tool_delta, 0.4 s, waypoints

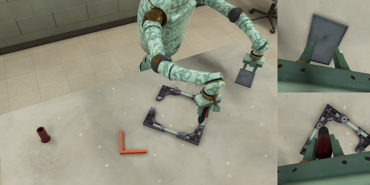R 310 908 674, 0 100 0, -93 0 -36, 32. L 695 1038 1089, 0 100 0, 91 0 -41, 46. Base. Camera 1086, 0 75 66, 100 0 0

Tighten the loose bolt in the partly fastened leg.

R501500503500499500468 L500500508500500507457 B500500500
